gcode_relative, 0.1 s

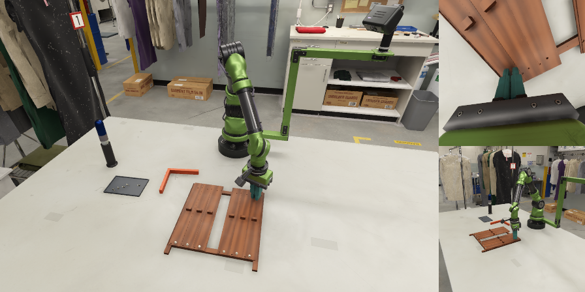R 317 134 27, -6 2 -100, -36 -93 0, 6. Camera 987 174 691, -80 -21 -56, -24 97 -2

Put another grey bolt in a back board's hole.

G91 G1 X0.0 Y0.0 Z0.0 A0.0 B0.0 C0.0 S24.0
